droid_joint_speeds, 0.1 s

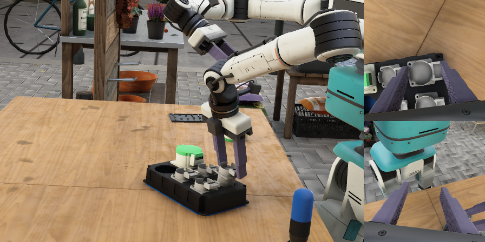R joints 85 52 -84 92 141 -99 85, 337 -164 1055, -62 53 -58, 65 76 0, 60. L joints 93 13 -117 81 122 -60 74, 417 -13 855, -27 -25 -93, -37 92 -14, 61. Torso joints 390. Base. Camera 943 1292 1363, -28 -92 -27, -96 27 6

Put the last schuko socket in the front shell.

[0.00, 0.01, 0.00, 0.02, 0.00, 0.01, 0.01, 0.53, 0.02, 0.06, -0.01, 0.09, -0.03, 0.03, 0.03, 0.60, 0.000, 0.000, 0.000, 0.00]
